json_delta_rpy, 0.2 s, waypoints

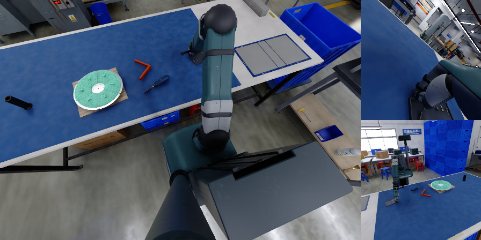R 713 -170 16, 21 -6 -98, 94 -27 21, 0, tips 13 41 120, 21 46 124, 3 46 124. Base. Camera -7 155 676, 34 -12 -93, -33 -95 0

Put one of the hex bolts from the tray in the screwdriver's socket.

{"arm": {"position": {"x": -14.4, "y": -4.6, "z": -0.1}, "rotation": {"roll": 0.2, "pitch": 0.5, "yaw": -0.7}, "thumb": {"thumb_x": 4.0, "thumb_y": 17.0, "thumb_z": -7.0}, "index": {"index_x": -2.0, "index_y": -17.5, "index_z": -9.5}, "middle": {"middle_x": 2.0, "middle_y": -9.1, "middle_z": -4.1}}}
